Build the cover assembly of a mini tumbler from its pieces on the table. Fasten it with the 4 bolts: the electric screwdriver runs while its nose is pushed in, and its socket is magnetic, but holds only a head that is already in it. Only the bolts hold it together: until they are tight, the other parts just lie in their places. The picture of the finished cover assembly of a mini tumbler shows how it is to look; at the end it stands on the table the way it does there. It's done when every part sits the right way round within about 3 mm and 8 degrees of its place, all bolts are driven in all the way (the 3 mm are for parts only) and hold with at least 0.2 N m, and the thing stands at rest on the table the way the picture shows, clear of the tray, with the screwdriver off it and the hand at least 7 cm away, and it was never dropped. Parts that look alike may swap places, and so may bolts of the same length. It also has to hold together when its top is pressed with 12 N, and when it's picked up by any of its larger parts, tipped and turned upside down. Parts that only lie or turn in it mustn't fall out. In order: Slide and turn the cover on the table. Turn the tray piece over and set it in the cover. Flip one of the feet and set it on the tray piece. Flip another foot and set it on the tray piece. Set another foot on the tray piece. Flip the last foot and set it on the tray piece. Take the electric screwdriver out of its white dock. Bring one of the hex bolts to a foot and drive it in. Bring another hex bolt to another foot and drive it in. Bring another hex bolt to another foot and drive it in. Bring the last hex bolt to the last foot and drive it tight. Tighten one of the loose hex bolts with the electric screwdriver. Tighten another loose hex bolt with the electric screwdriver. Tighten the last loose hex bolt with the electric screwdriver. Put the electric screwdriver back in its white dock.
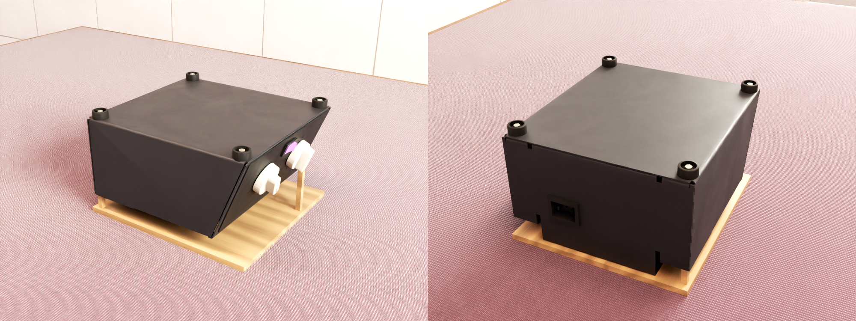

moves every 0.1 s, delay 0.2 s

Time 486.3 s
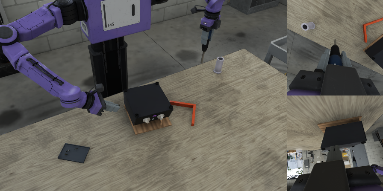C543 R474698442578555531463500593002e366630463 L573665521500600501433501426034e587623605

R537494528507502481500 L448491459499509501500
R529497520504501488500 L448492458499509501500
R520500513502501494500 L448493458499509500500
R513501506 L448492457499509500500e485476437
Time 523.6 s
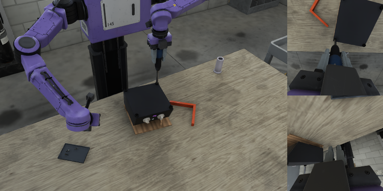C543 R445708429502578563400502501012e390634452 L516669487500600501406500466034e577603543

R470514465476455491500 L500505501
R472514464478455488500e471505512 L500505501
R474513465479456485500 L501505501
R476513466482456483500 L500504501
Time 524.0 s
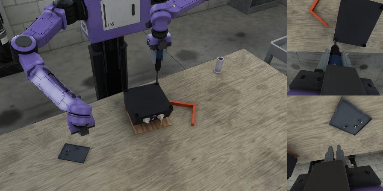C543 R435713417483593533414502450012e387634452 L516670487500600500406500466034e577603543

R477512468484457481500
R481514473487462483500
R484516478490468485500
R490517485494478489500 L500503500
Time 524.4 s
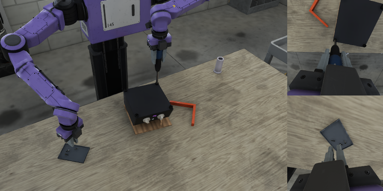C543 R426718406493600506450502413012e376636458 L516670487500600500406500466034e577604543

R494517491496486493500 L501503499
R498515496498493496500 L502503500
R499512499
L502503502
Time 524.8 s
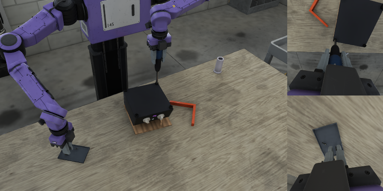C543 R423723401505600499474500403012e371637461 L516670487500600500406500466034e577604543

R500503500
L501503502
L500503501501500500500
L499503501
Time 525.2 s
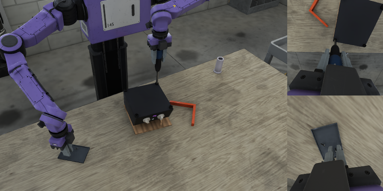C543 R423726401506600499476500403012e371638461 L516670487500600500406500466034e578604544

L499504500
hold
L500503499
hold
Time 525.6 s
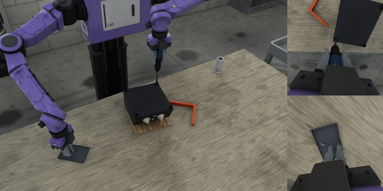C543 R423726401506600499476500403012e371638461 L516670487500600500406500466034e577604543

L501503499
L502503500
L501503501
L501502501
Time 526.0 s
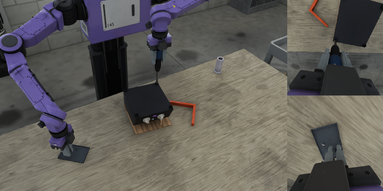C543 R423726401506600499476500403012e371638461 L516670487500600501406500466034e577604543

L500500501
L500499500
hold
hold
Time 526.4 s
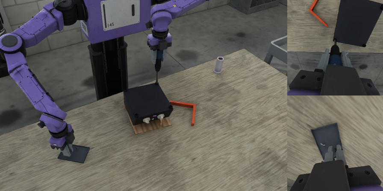C543 R423726401506600499476500403012e371638461 L516670487499600500406500466034e578604544

hold
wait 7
L501501501
L501498501
L501496501
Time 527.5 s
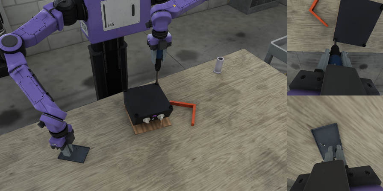C543 R423726401506600499476500403012e371638461 L516670487500600501406500466034e577603543

hold
hold
L500499501
hold
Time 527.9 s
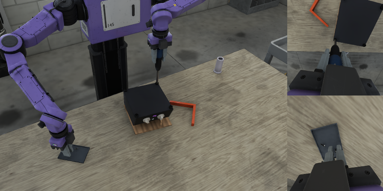C543 R423726400506600499476500403012e371638461 L516669487500600501406500466034e577603544

L499500501
hold
L498499500
L499499499
L500499499
L502500499
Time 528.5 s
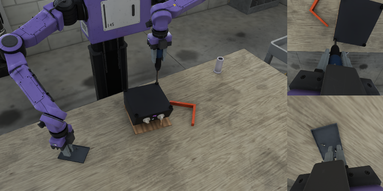C543 R423726400506600499476500403012e371638461 L516669487500600500406500466034e577603544

L502501500
L500502501
L499504502
L499505502
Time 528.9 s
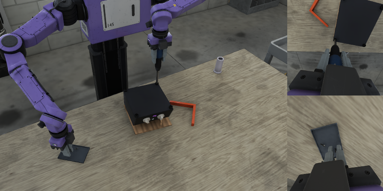C543 R423726400506600499476500403012e371638461 L516669487500600501406500466034e577603544

hold
L500505501
hold
hold
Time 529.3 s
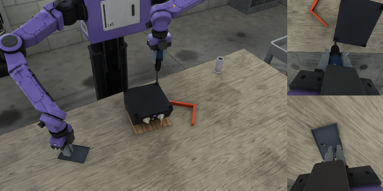C543 R423726401506600498476500403012e371638461 L516670487500600500406500466034e577603544

hold
L500503500
L501503500
hold
